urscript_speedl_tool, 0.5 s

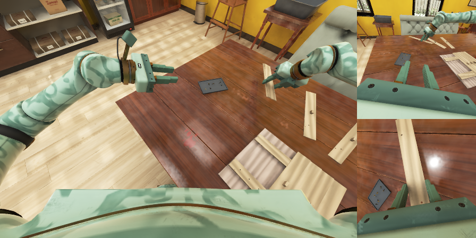R 439 409 430, -8 90 44, 89 26 -38, 44. L -22 269 326, 88 34 33, 31 12 -94, 34. Base. Head 0 60. Camera 499, 0 87 50, 100 0 0

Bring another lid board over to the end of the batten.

speedl(in_tool([-0.142, -0.191, -0.056, 0.95, -0.42, 0.14]), a=5) # right
rq_move(175) # right
speedl(in_tool([0.000, 0.000, 0.000, 0.00, 0.00, 0.00]), a=5) # left
rq_move(177) # left
set_base([0.000, 0.000, 0.000])
set_head([0.00, 0.00])
